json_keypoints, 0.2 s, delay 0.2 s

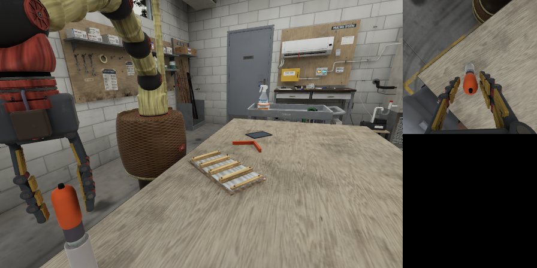R 385 -680 947, 0 1 -100, 56 83 1, 53. Base. Camera 712 -817 1141, -41 86 -29, 91 42 -3
{"arm": {"points": [385.2, -681.4, 1066.7, 364.8, -710.2, 946.4, 405.8, -650.0, 947.1]}, "base": [0.0, 0.0, 0.000]}

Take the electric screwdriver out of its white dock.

{"arm": {"points": [385.6, -680.8, 1048.1, 365.4, -709.9, 927.8, 406.3, -649.7, 928.4]}}
